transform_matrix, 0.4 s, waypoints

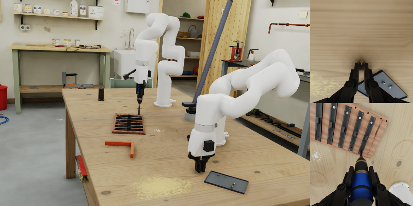R 330 -65 174, 1 -1 -100, 5 -100 1, 31. L 292 600 30, 0 4 -100, -100 0 0, 11. Camera 873 1490 560, -37 -89 -27, -93 36 7
right matrix: 0.999 0.048 0.006 0.330 0.048 -0.999 -0.014 -0.065 0.006 0.014 -1.000 0.174; gripper: 0.031
left matrix: -0.001 -1.000 0.001 0.292 -0.999 0.001 0.036 0.600 -0.036 -0.001 -0.999 0.030; gripper: 0.011

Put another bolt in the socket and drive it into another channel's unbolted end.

right matrix: 0.999 0.047 0.007 0.331 0.047 -0.999 -0.013 -0.065 0.006 0.013 -1.000 0.175; gripper: 0.000
left matrix: 0.000 -1.000 0.001 0.292 -0.999 0.001 0.036 0.601 -0.036 -0.001 -0.999 0.028
